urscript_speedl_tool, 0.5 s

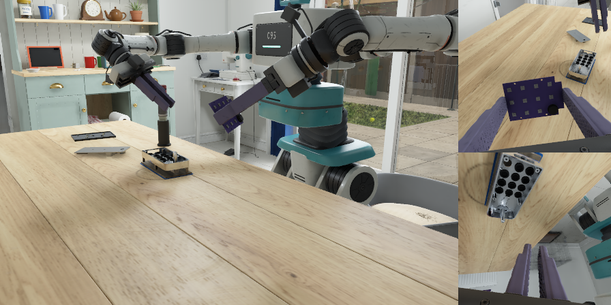R -173 173 1179, 71 64 -30, 57 -27 78, 13. L 5 135 831, -75 57 33, 37 -6 93, 94. Base. Camera 1112, 0 26 97, 100 0 0

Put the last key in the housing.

speedl(in_tool([-0.033, 0.036, -0.057, 0.06, -0.53, 0.47]), a=5) # right
rq_move(230) # right
speedl(in_tool([0.140, 0.122, 0.112, -0.30, 0.41, 0.45]), a=5) # left
rq_move(88) # left
set_base([0.000, 0.000, 0.000])
